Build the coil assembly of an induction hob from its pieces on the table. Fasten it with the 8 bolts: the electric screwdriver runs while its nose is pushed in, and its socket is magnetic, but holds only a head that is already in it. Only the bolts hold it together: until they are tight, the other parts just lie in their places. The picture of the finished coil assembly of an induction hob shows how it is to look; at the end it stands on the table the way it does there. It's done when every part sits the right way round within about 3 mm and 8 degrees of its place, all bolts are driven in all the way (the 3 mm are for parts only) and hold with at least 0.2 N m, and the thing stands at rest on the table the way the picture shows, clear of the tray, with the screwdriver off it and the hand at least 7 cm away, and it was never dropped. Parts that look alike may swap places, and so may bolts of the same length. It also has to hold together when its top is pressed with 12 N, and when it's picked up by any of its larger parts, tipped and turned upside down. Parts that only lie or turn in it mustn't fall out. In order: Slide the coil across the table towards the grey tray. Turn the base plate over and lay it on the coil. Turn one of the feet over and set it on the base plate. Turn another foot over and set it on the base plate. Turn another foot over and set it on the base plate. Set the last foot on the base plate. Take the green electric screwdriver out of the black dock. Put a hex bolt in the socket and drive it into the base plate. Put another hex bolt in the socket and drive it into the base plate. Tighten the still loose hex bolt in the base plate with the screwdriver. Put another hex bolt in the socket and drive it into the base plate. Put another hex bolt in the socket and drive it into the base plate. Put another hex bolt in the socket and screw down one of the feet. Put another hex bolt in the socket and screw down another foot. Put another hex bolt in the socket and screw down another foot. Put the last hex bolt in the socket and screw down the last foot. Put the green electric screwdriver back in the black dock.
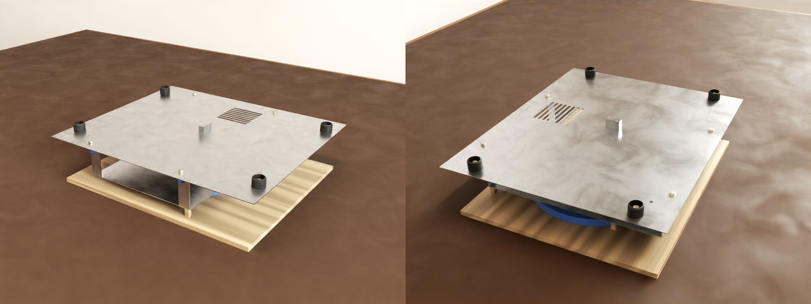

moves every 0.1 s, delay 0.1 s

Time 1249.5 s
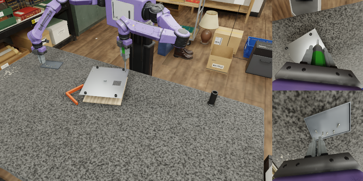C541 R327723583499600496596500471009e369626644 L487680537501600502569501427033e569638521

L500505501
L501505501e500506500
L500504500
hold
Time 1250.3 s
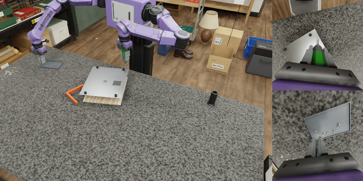C541 R327723583499600496596500471009e369627644 L488684537501600502569501427033e569640521

L501501500
L501502501
L501502501
L500502502
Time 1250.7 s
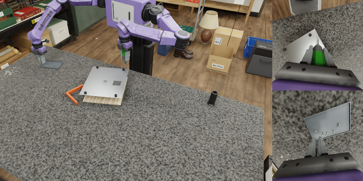C541 R327723583499600496596500471009e369627644 L488684537501600502569501428033e569640521

L499502501
hold
hold
L499499500
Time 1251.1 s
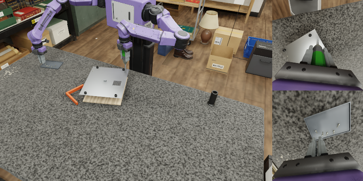C541 R328723583499600496596500471009e369627644 L488686537501600501569500427033e569641521

L500499499
hold
L501498499
L502499500
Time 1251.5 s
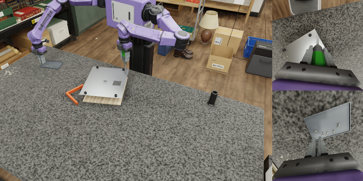C541 R328723583499600496596500471009e369627644 L487686537501600502569501427033e569641521

L502499501
L501499502
L500499502
L499499502
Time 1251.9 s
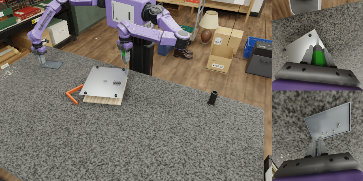C541 R328723583499600496596500471009e369627644 L488686537500600502569501428033e570640521

L499499501
hold
L500498500
hold
L500498500
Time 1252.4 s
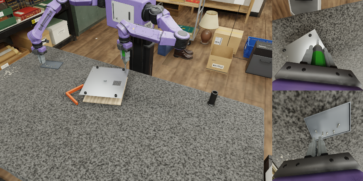C541 R328723583499600496596500471009e369627644 L488686538501600501569500427033e569640521

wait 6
L500499500
L500500500
L500501500
L500502500
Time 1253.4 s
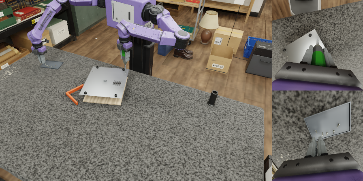C541 R328723583499600496596500471009e369627644 L488686537501600502569501427033e569640521

L500502501
L500503501
L501503501
L501503501
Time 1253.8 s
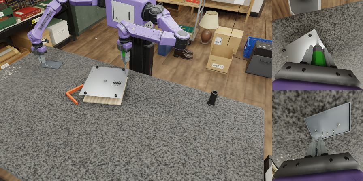C541 R328723583499600496596500471009e369627644 L488686537501600501569500428033e569641521

L500503501
hold
L499502501
L499502500
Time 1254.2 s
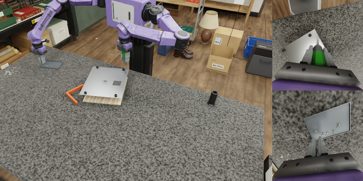C541 R328723583499600496596500471009e369627644 L488686538501600501569500428033e569641521

R500500500
L500502499
L501502499
hold
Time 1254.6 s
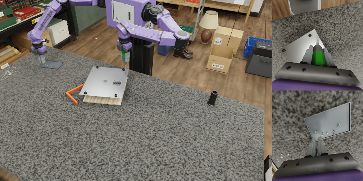C541 R328723583499600496596500471009e369627644 L487686537501600501569500427033e569641521

L501502500
L501502501
L500502502
hold
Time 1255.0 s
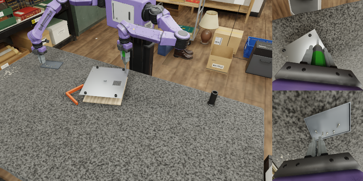C541 R328723583499600496596500471009e369627644 L488686537501600501569501427033e569641521

L499502501
hold
L499502500
hold
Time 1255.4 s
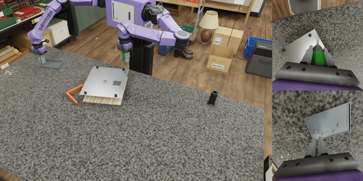C541 R328723583499600496596500471009e369627644 L487686538501600501569500428033e569641521

hold
hold
hold
hold
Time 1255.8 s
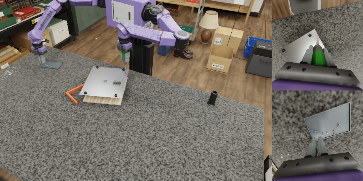C541 R328723583499600496596500471009e369627644 L487686537501600501569500428033e569641521

L500503501
hold
hold
hold
hold
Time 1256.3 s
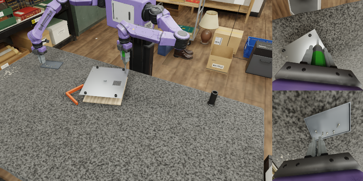C541 R328723583499600496596500471009e369627644 L487687537501600501569500428033e569641521

L500503500
hold
hold
hold
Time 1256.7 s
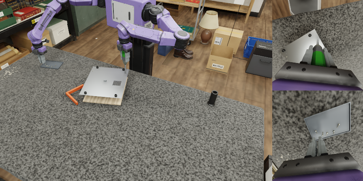C541 R328723583499600496596500471009e369627644 L487687537501600501569500427033e569641521

L500503501
hold
L500503500
L500503500
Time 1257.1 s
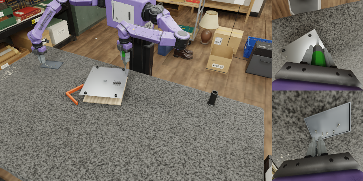C541 R328723583499600496596500471009e369627644 L487687537501600501569500428033e569641521

hold
hold
hold
L500503500
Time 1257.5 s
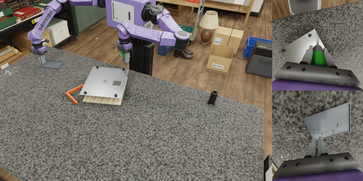C541 R328723583499600496596500471009e369627644 L487687537501600501569500427033e569641521

hold
hold
hold
L501503500
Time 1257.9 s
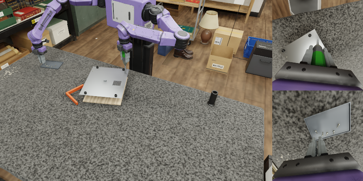C541 R328723583499600496596500471009e369627644 L488687537501600501569500427033e569641521

hold
hold
L500503501
hold
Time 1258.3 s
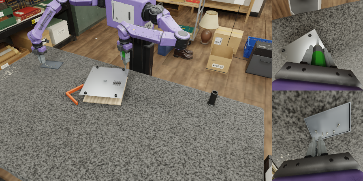C541 R328723583499600496596500471009e369627644 L488687537501600502569501428033e569641521

hold
hold
hold
L500503500
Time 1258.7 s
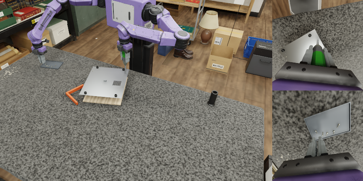C541 R328723583499600496596500471009e369627644 L488688537501600501569500428033e569641521

hold
L499503500
hold
hold
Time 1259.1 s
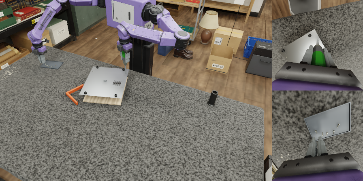C541 R328723583499600496596500471009e369627644 L488688537501600501569500428033e569641521

L500503500
hold
hold
hold
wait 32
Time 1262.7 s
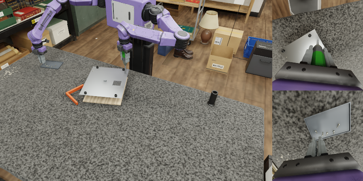C541 R328723583499600496596500471009e369627644 L488688537501600501569500427033e569641521

hold
hold
hold
hold
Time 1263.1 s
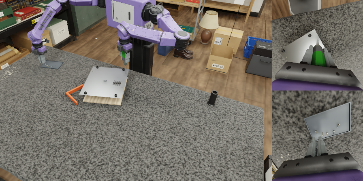C541 R328723583499600496596500471009e369627644 L488688537501600501569500427033e569641521

R500502500 L500502500
R500508503 L500497500
R501514505500501501500 L498492501
R501516505 L493487504
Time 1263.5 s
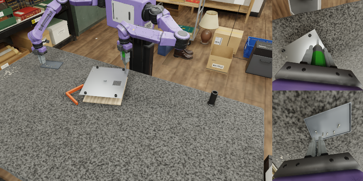C541 R328725583499600496596500471009e369627644 L488687537501600502569500427033e569641521

R502515504 L485482508
R501512503 L472482513e465500487
R500509502 L461486518
R499506500 L451488522
